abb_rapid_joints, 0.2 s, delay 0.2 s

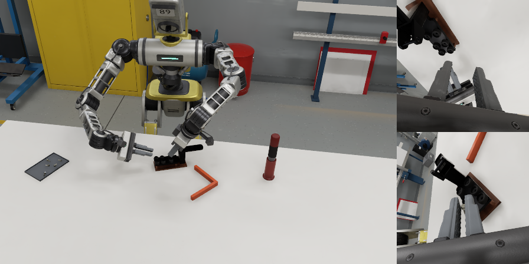R joints 48 30 -46 72 -64 76 -44, 490 -55 78, -15 91 -38, 84 -8 -53, 8. L joints 97 14 -104 46 -47 82 95, 560 50 148, -19 -46 -87, 93 -37 0, 32. Torso joints 322. Base. Camera 1684 150 1055, -81 -1 -59, -3 100 2
T_ROB_R: MoveAbsJ [47.8,29.7,-45.9,71.9,-64.3,76.3,-44.0], vmax, fine, tool0;
T_ROB_R: g_MoveTo 8.2;
T_ROB_L: MoveAbsJ [96.7,14.2,-103.9,46.1,-46.8,81.9,95.5], vmax, fine, tool0;
T_ROB_L: g_MoveTo 31.8;
Set_torso [322.1];
Set_base [0.0,0.0,0.0];

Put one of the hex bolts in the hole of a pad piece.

T_ROB_R: MoveAbsJ [45.3,23.5,-43.3,69.7,-64.2,74.7,-64.2], vmax, fine, tool0;
T_ROB_R: g_MoveTo 0.1;
T_ROB_L: MoveAbsJ [96.7,14.2,-103.9,46.2,-46.8,81.9,95.5], vmax, fine, tool0;
